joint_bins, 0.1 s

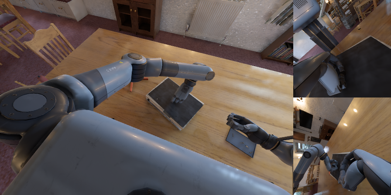R joints -32 39 24 119 116 -74 44, 363 -289 193, -8 100 5, 81 9 -58, 0, tips 18 40 108, 24 50 108, 6 44 72, -13 41 64. L joints 70 7 -77 61 104 -104 -126, 449 -49 66, -6 3 -100, 97 -24 -6, 0, tips 17 -36 107, 25 -54 109, 6 -44 65, -13 -42 57. Torso joints 676. Base. Head 21 62. Camera 110 23 652, 44 17 -88, 36 -93 0

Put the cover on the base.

128 128 128 128 128 128 128 1 128 128 128 128 128 128 128 128 128 128 128 128 128 128 128 128 128 128 128 0 128 127 127 128 128 128 128 128 128 128 128 128 128 128 128 128 128 128
